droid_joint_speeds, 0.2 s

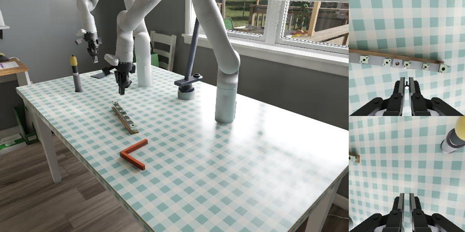R joints -39 11 6 120 -22 60 57, 322 -452 960, 10 32 -94, 1 -95 -32, 8. L joints 52 27 17 104 -21 41 -18, 413 0 912, 7 -18 -98, -7 -98 18, 6. Camera 981 1032 1339, -59 -68 -44, -76 65 -1

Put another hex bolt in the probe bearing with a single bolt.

[-0.04, 0.00, 0.26, -0.07, 0.14, 0.06, -0.80, 0.89, -0.15, 0.14, -0.17, 0.21, 0.34, -0.30, 0.77, 1.00]
